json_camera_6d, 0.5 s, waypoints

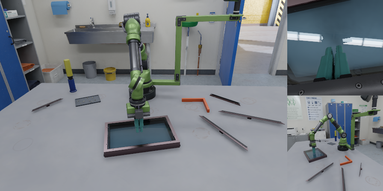R -20 147 901, 4 90 44, 99 -9 11, 7. Camera 581, -4 -89 -45
{"arm": {"position": [-0.020, 0.147, 0.901], "rotation": [-0.141, -0.427, 0.893, 0.989, -0.095, 0.110], "gripper": 0.007}}

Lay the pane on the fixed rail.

{"arm": {"position": [-0.018, 0.146, 0.904], "rotation": [-0.144, -0.434, 0.889, 0.989, -0.097, 0.113], "gripper": 0.000}}
